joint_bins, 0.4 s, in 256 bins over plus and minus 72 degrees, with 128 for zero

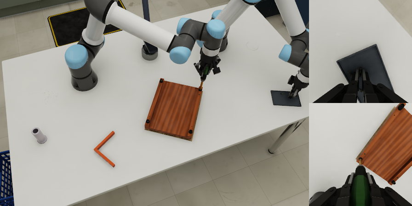R joints 48 23 83 106 89 48, 383 151 203, -2 0 -100, 0 -100 0, 28. L joints -35 23 115 137 90 -173, 573 610 28, 0 0 -100, 66 -75 0, 6. Camera 1102 -385 1228, -52 19 -83, 35 94 0

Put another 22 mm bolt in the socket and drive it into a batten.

128 128 128 128 128 128 0 128 128 128 128 128 128 0
